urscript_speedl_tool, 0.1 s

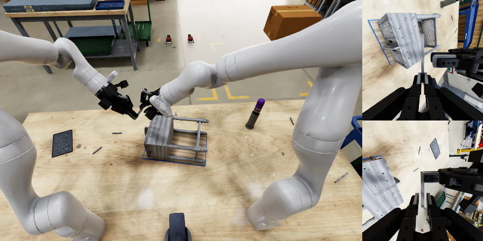R -142 537 507, -67 70 25, -65 -71 25, 16. L -198 551 487, 66 70 -26, 66 -71 -25, 5. Camera 821, 0 77 63, 100 0 0

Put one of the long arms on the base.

speedl(in_tool([0.000, 0.009, 0.038, 0.00, 0.00, 0.00]), a=5) # right
rq_move(207) # right
speedl(in_tool([0.000, 0.000, 0.000, 0.00, 0.00, 0.00]), a=5) # left
rq_move(255) # left
